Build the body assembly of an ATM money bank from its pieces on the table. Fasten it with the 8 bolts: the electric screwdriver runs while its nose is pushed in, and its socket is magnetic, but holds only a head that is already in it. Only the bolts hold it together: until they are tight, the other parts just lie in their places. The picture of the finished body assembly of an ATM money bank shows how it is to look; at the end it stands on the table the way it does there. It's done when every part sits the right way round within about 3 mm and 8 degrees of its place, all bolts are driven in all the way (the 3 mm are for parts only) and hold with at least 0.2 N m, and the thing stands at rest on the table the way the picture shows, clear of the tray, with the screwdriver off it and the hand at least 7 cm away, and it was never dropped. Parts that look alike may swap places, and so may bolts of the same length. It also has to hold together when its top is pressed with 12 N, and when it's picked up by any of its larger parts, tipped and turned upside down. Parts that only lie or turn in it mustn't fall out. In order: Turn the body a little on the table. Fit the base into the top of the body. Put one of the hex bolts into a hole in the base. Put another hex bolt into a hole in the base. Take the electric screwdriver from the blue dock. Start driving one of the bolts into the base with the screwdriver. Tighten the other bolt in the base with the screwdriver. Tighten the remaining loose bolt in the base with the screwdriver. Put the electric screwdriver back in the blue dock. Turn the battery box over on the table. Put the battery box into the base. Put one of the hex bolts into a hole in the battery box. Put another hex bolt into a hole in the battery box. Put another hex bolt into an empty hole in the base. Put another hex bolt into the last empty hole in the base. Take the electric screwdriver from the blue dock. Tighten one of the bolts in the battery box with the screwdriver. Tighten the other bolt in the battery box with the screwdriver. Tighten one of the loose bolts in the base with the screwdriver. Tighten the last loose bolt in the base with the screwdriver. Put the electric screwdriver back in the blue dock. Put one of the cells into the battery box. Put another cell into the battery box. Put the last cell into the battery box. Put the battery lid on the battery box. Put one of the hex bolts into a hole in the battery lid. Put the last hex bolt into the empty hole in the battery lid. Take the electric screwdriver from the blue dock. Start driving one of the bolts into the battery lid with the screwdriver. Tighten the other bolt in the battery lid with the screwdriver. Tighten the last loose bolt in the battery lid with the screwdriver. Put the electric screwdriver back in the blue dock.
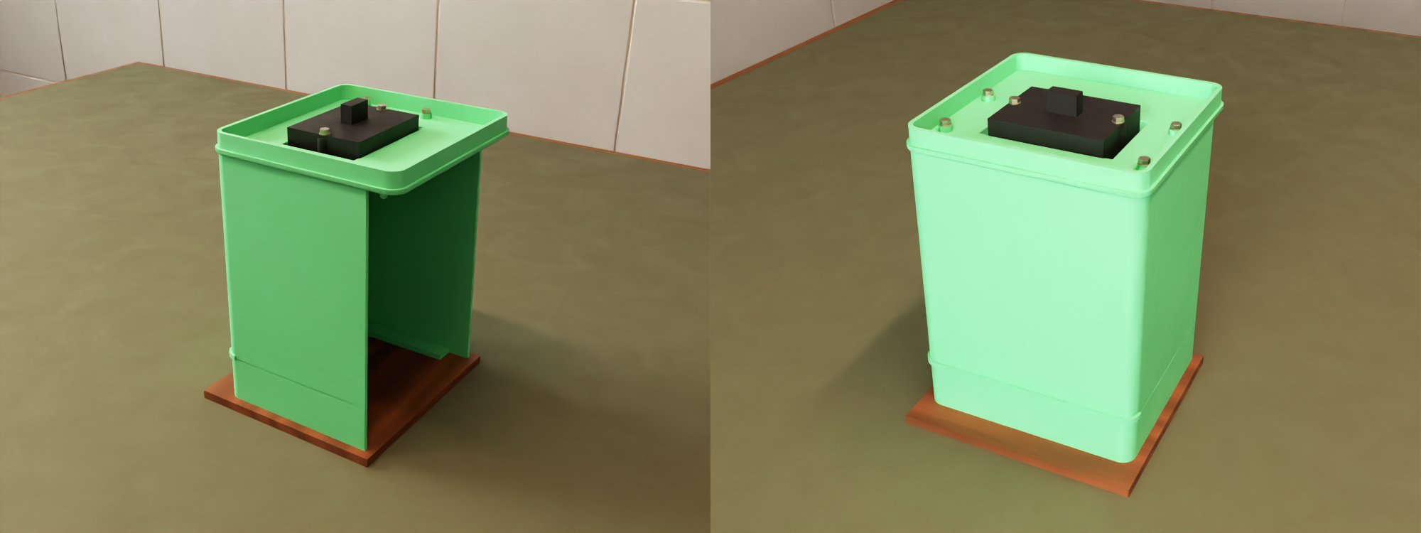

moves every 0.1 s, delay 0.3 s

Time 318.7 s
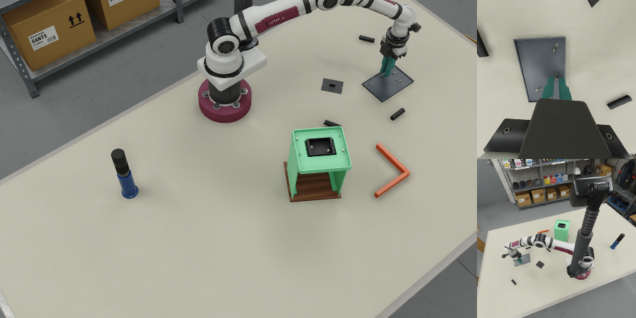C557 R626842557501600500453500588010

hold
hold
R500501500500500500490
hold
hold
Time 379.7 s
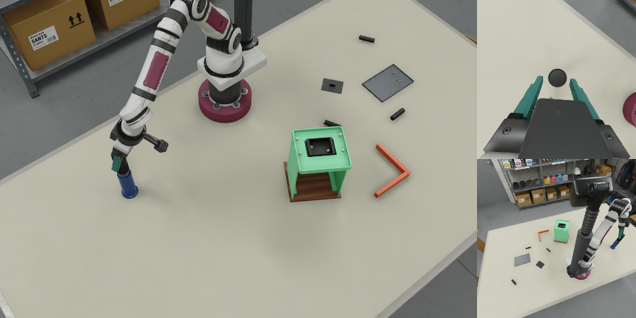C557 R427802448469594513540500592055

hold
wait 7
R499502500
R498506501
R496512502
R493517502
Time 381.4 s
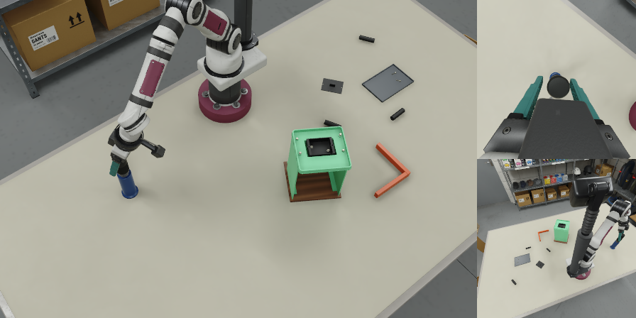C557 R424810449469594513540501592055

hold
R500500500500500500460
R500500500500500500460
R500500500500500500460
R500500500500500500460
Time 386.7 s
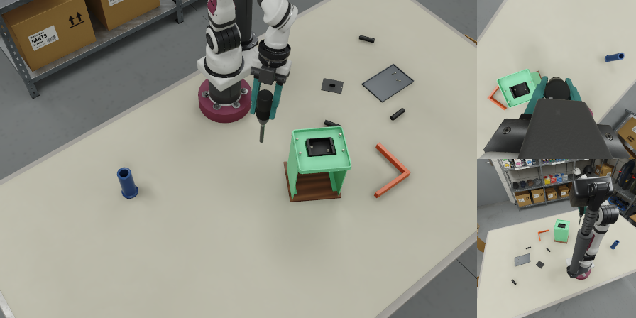C557 R520756449490595472404499530035

R556508502499472499500
R554510502499473498500
R551511502498474498500
R542511502498479499500
R527512502499487499500
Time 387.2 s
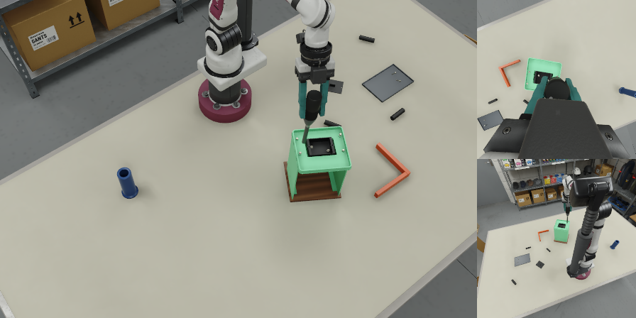C557 R552759450507595469403499476035

R512510501500494499500
R504506500
hold
hold
hold
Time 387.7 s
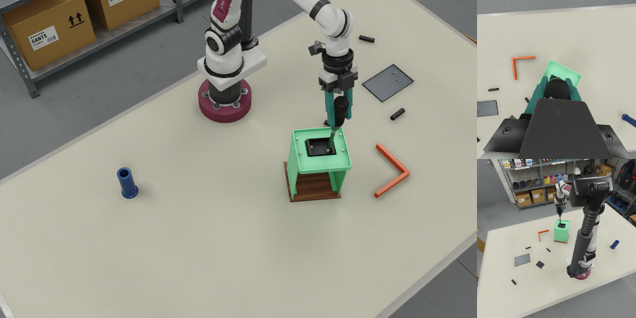C557 R565765450514594470410500456035

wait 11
R500500501
R500502503
R500505504
R500507503
R500507502
R501506501
R502504501
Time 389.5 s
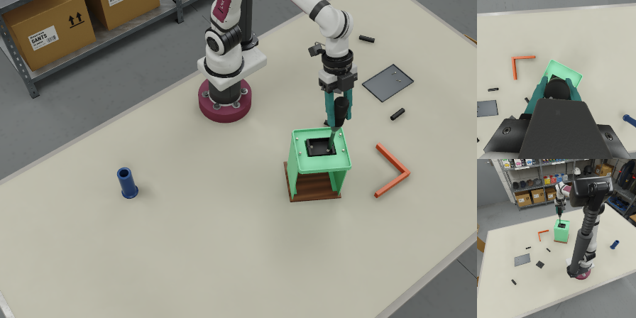C557 R565767451514594470410500456035

R502503501
R502502501
hold
hold
R501502500500500498500
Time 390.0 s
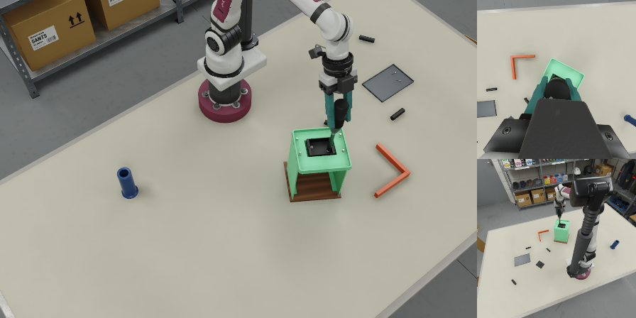C557 R565769452513594470410499456035

hold
hold
hold
hold
hold
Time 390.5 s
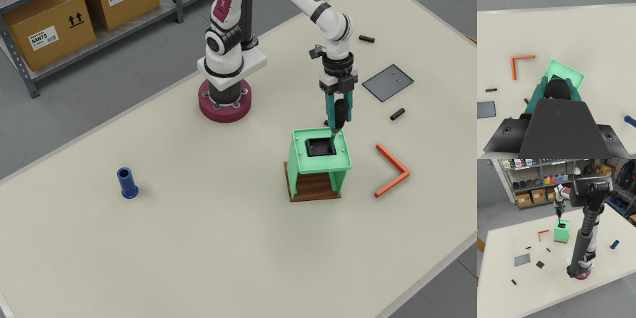C557 R565769452514594469410499456035

hold
hold
hold
hold
hold
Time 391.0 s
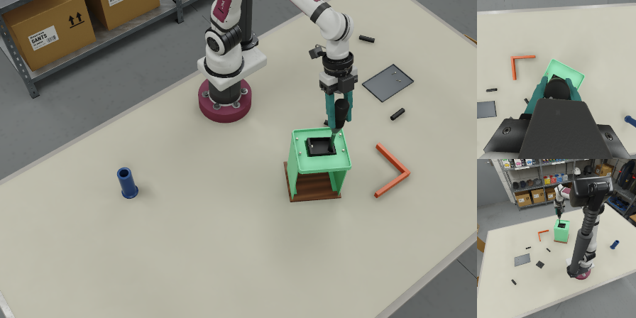C557 R566769452515594469410499456035

hold
R500500501
hold
hold
hold
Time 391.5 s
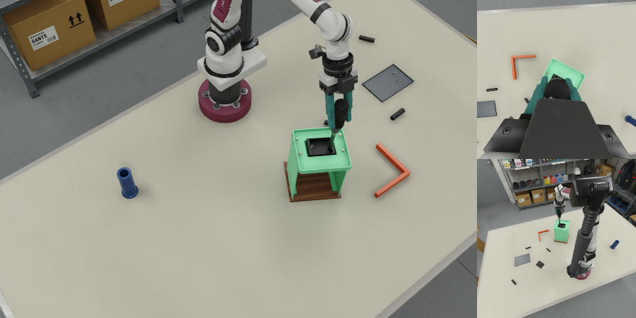C557 R565769452514594470410499456035

hold
hold
hold
R501502501
R501504501
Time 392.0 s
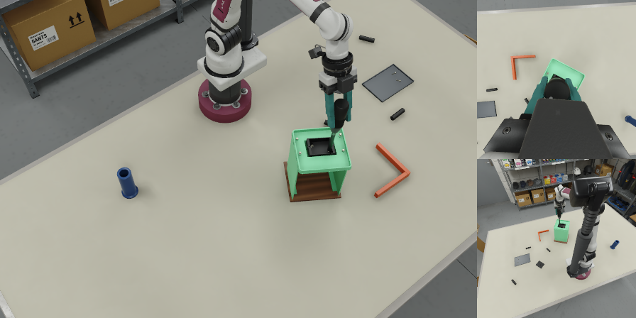C557 R565769452514594469410499456035

R500505500
R500505500
R501505500
R501505500
R501505500
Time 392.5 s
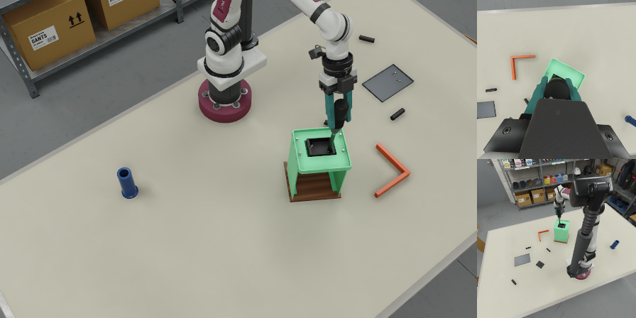C557 R565770452514594469410499456035

hold
R501506501
hold
R501506500
hold
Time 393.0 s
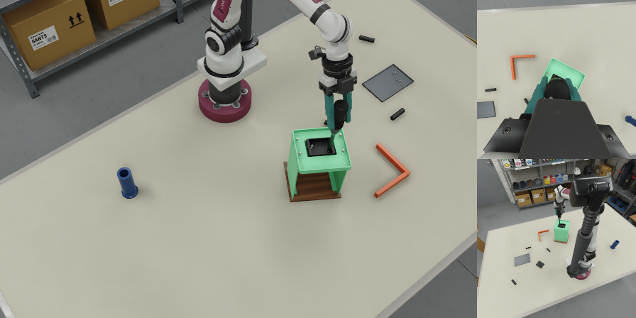C557 R565770452514594469410499456035

R501506500
hold
hold
R501506500
hold
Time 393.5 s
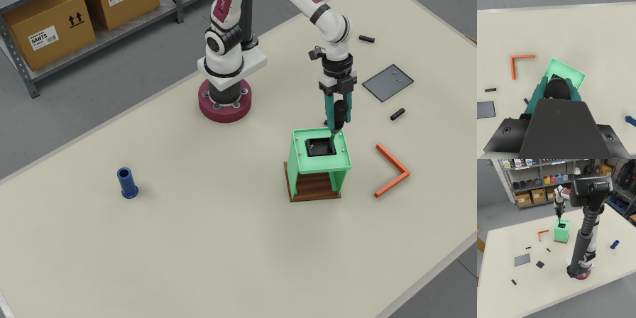C557 R565770452514594469410499456035

hold
R501506500
hold
hold
hold
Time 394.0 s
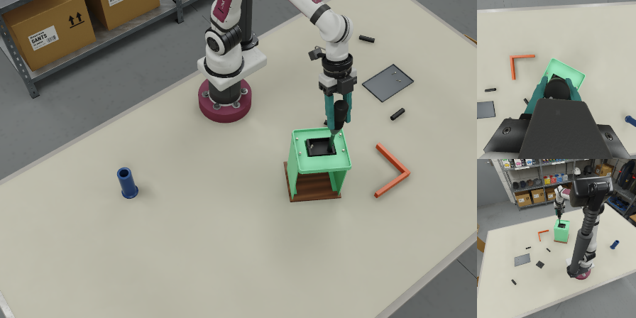C557 R565771452514594469410499456035

hold
R501506500
hold
hold
R501506501
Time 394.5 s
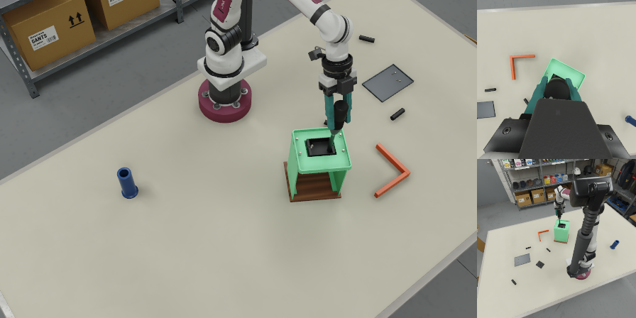C557 R565771452514594469410499456035

hold
R501506500
R501507500
hold
hold
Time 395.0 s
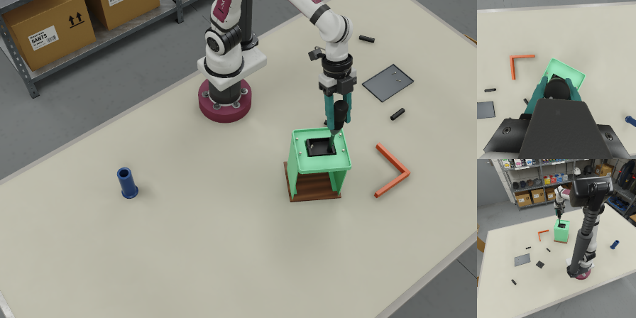C557 R565771452514594469410499456035

hold
hold
hold
hold
hold
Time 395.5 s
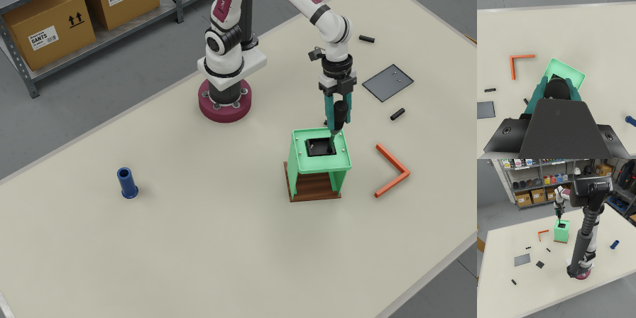C557 R565771452514594469410499456035

hold
hold
hold
R501506500
R501507500
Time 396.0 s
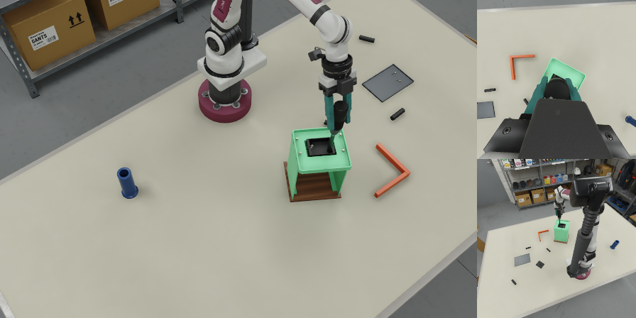C557 R565771452514594469410499456035

hold
R501506500
hold
hold
hold
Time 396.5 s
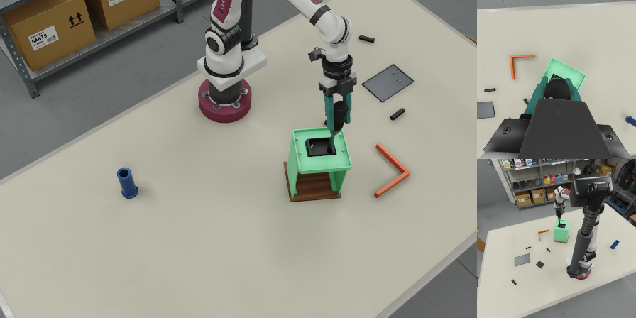C557 R565771452514594469410499456035

hold
hold
hold
hold
hold
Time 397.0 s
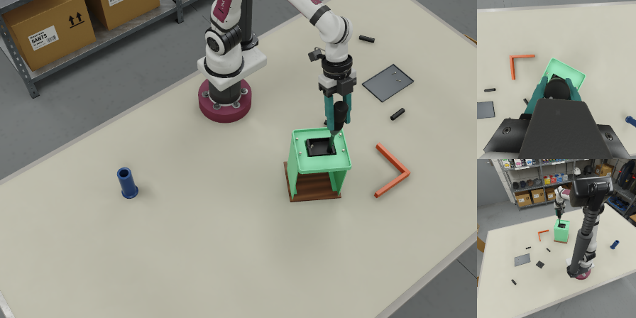C557 R565771452514594469410499456035

hold
hold
hold
hold
hold
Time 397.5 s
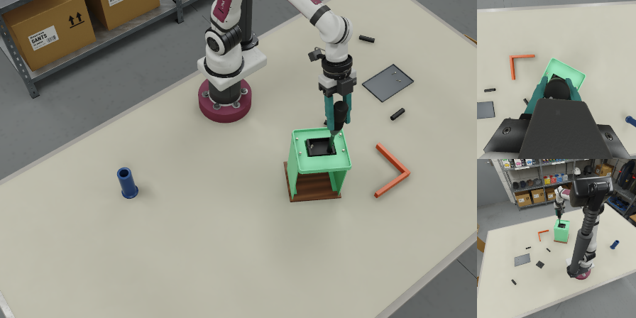C557 R565771452514594469410499456035

hold
hold
R501504500
R501501500
R500500500501500498500
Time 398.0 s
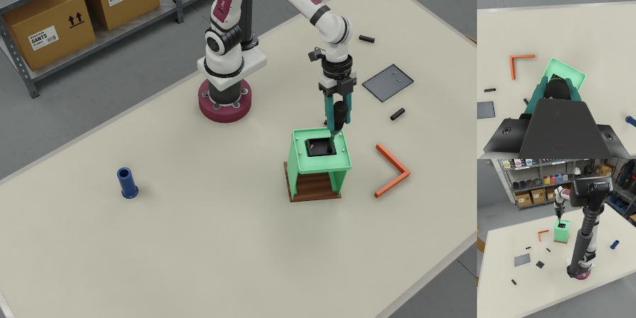C557 R565771452514594469410499456035

R498500500501500497500
R496500500501500495500
R495501499501500494500
R494501499501500494500
R494501499501500494500
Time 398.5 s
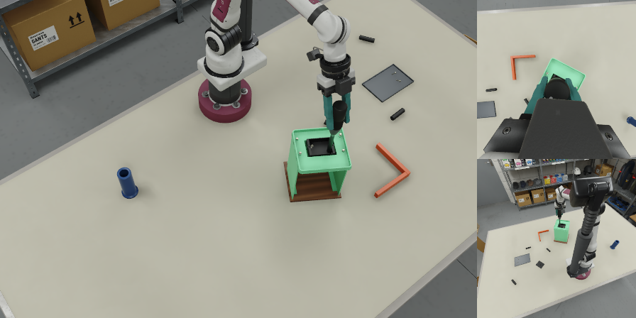C557 R564771452517594470410502456035

R494501499501500494500
R493502500501500493500
R492502500501501493500
R492502500501501493500
R492502500501500493500
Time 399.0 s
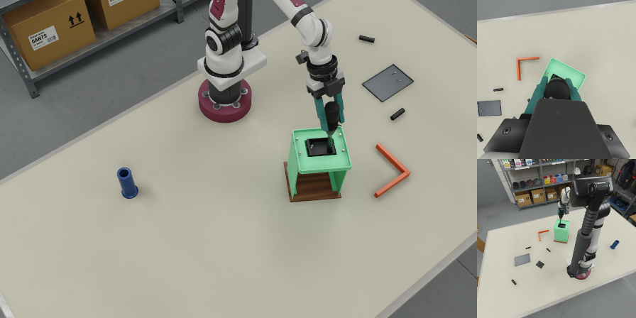C557 R561771452528592471412513455035

R493502500502500493500
R493502500502500494500
R493503500502500493500
R492504500501500493500
R493503500501500494500
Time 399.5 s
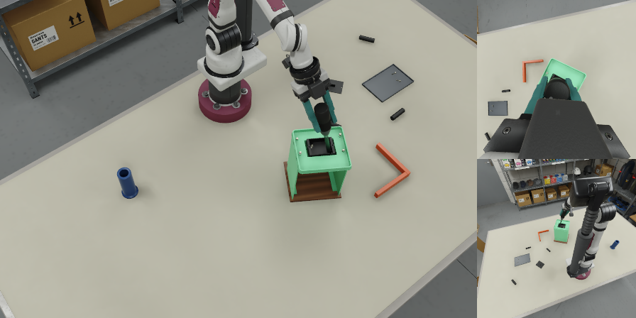C557 R557771451539588472414524456035

R493503500502500494500
R493503499502500495500
R494502500501500496500
R495501500501500498500
R495498500
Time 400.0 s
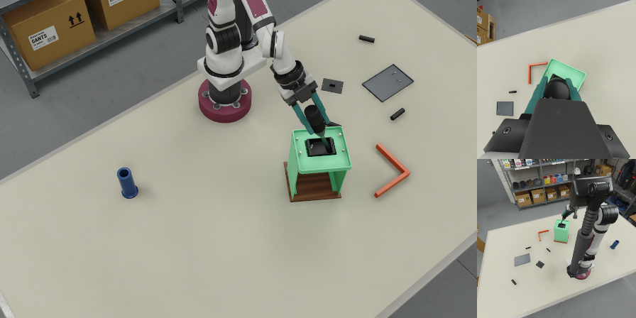C557 R553772451550582473418536456035

R494493500
R495483501501498503500
R497476502501497506500
R503476505502496514500
R508481506500497520500
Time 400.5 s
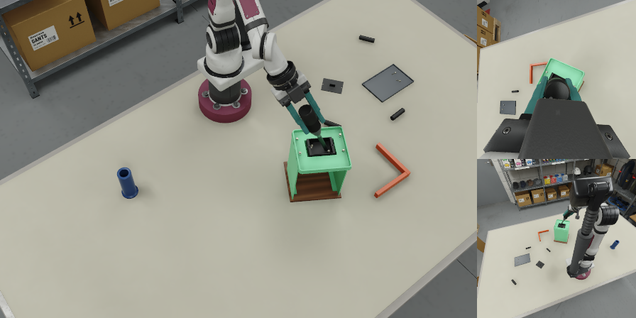C557 R550771451551582474418537456035

R510490505497501522500
R509499503494503520500
R506506502494502513500
R503510501496501505500
R501507501
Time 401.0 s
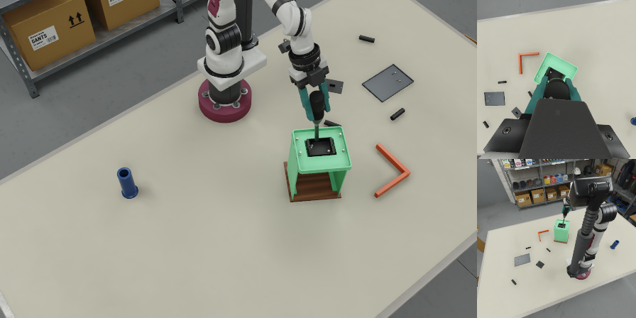C557 R553762454521594473411506455035

hold
R500499500
hold
hold
hold
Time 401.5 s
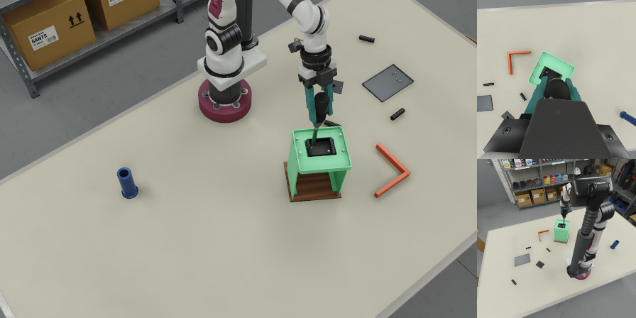C557 R554765454516594469410501455035

hold
hold
hold
hold
hold
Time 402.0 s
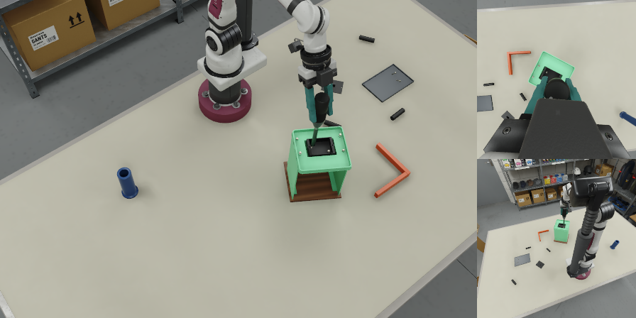C557 R554765454516594469410501455035

hold
hold
hold
hold
hold
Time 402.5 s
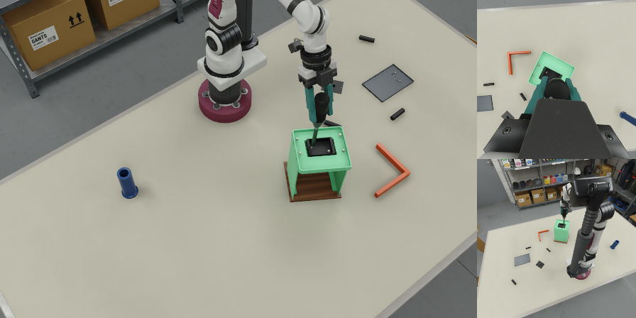C557 R554765454516594469410501455035

R499500503
R499501506
R500503505500500501500
R500505502
R500506501
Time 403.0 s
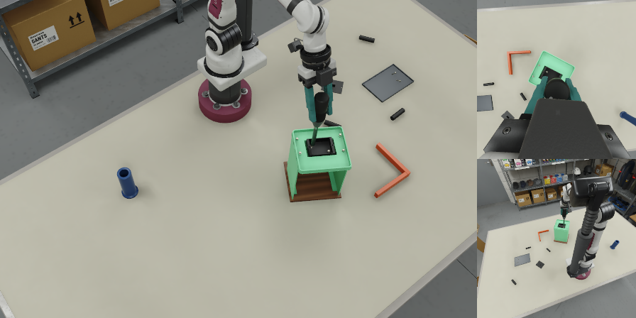C557 R554766455516594469410501456035

R500506500
R500504500
R500502499
R499501498500500500500
R499501499
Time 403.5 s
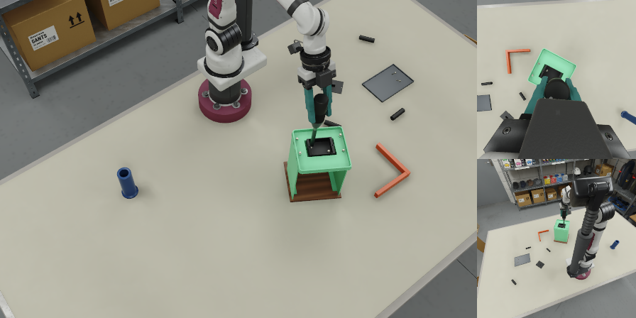C557 R554769456516594470410501456035

hold
hold
R500500500
hold
hold
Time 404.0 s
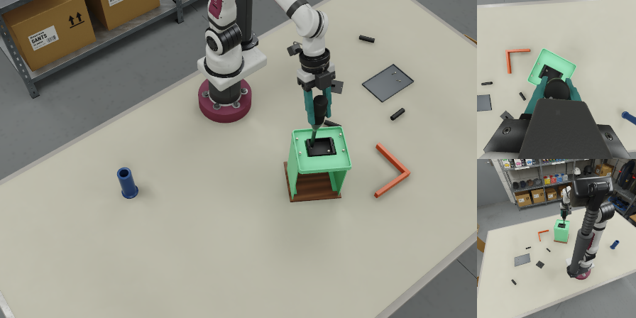C557 R553769455516594470410501455035

hold
hold
hold
hold
hold
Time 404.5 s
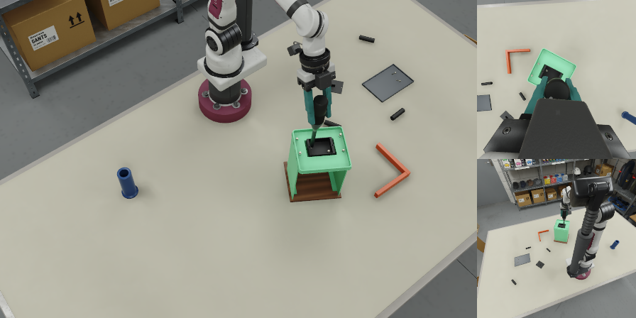C557 R554769455516594470410501455035

hold
hold
R500501500
R500504500
R500505500
